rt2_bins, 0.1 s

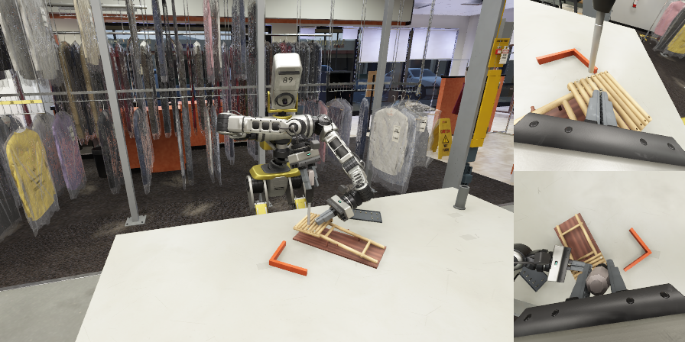R 585 -72 245, 35 17 -92, 42 -91 -1, 27. L 554 -21 76, 0 -88 -47, -100 0 0, 2. Base. Camera 1436 -471 630, -92 22 -34, 24 97 -2

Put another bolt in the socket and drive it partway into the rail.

0 125 133 137 128 128 128 254 126 132 132 125 128 128 248 128 128 128
